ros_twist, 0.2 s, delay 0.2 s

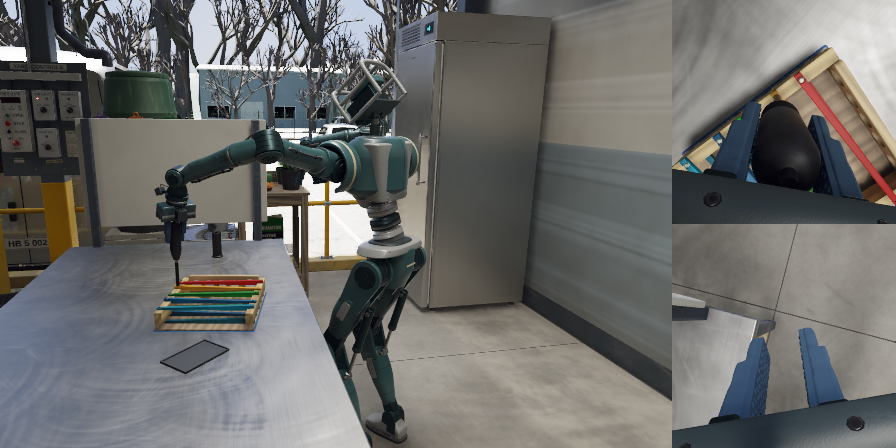R 638 -248 1042, 36 -10 -93, -22 -97 1, 24. L 351 650 985, 24 -4 -97, -17 -99 -1, 36. Base. Camera -985 1532 1387, 60 -77 -22, -79 -61 1

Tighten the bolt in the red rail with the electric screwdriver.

right_twist: {linear: {x: 0.000, y: 0.000, z: 0.000}, angular: {x: 0.00, y: 0.00, z: 0.00}}
right_gripper: {position: 0.024}
left_twist: {linear: {x: 0.000, y: -0.001, z: 0.051}, angular: {x: 0.00, y: 0.00, z: 0.00}}
left_gripper: {position: 0.001}
cmd_vel: {linear: {x: 0.000, y: 0.000}, angular: {z: 0.00}}
